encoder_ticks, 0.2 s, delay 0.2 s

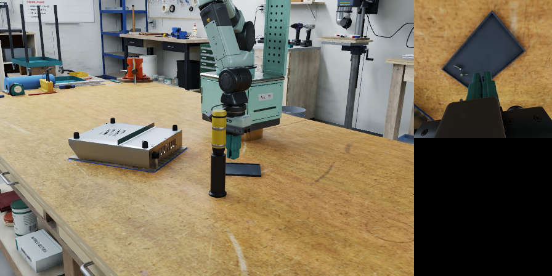R joints -25 55 27 113 -56 26 -96, 296 285 818, -1 0 -100, -19 98 0, 6. Camera 1094 1133 1217, -61 -74 -29, -78 63 1
1759,2674,2352,3332,1410,2346,952,6

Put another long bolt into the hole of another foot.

1720,2661,2298,3326,1495,2315,1161,0
